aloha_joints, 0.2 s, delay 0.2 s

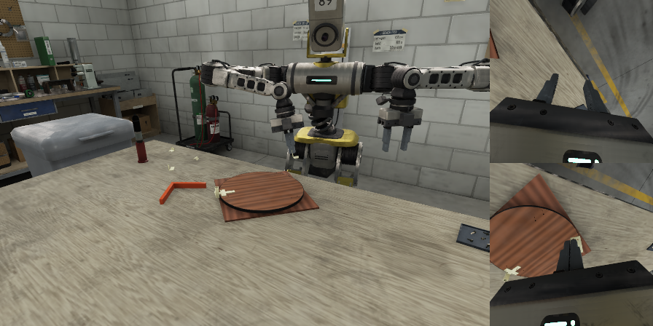R joints 100 35 -103 126 -97 66 76, 351 -44 134, 14 24 -96, -30 94 19, 0. L joints 103 76 -97 132 -84 92 -95, 320 279 171, 0 0 -100, -49 87 0, 49. Torso joints 355. Base. Camera 1301 225 481, -84 -40 -37, -42 91 -4
[1.793, 1.325, -1.688, 2.296, -1.467, 1.609, -1.659, 0.44, 1.744, 0.608, -1.803, 2.202, -1.690, 1.144, 1.333, 0.00, 0.355, 0.000, 0.000, 0.000]

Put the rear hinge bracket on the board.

[1.791, 1.325, -1.689, 2.295, -1.468, 1.607, -1.659, 0.44, 1.726, 0.609, -1.805, 2.207, -1.648, 1.245, 1.814, 0.00, 0.356, 0.000, 0.000, 0.000]
